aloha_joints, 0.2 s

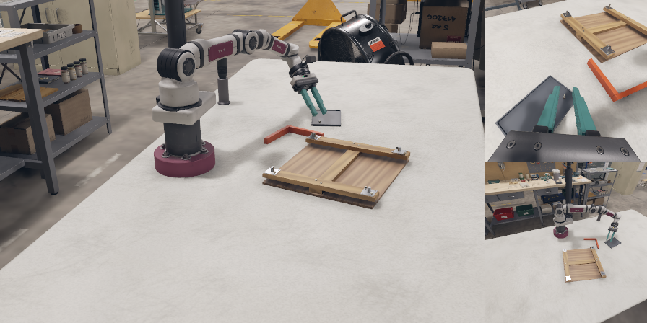R joints -72 84 31 -80 114 -91, 301 409 803, 53 -54 -65, -71 -70 0, 25. Camera 624 -1317 1419, -30 86 -41, 95 31 -4
[-1.265, 1.470, 0.534, -1.399, 1.985, -1.587, 0.31]

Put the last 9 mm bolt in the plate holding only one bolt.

[-1.263, 1.484, 0.511, -1.405, 1.994, -1.598, 0.29]
